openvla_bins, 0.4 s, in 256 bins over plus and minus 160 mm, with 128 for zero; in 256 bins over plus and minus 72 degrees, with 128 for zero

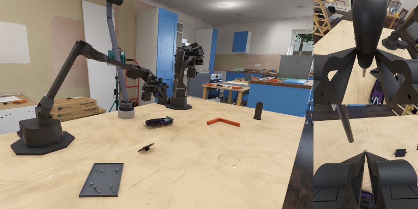R 42 -24 868, 50 69 -52, -75 5 -66, 2. L 102 -175 821, -59 51 -63, -80 -25 55, 32. Camera 337, 4 -97 -23

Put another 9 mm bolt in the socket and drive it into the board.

139 133 161 128 124 118 0 128 128 128 128 128 128 105
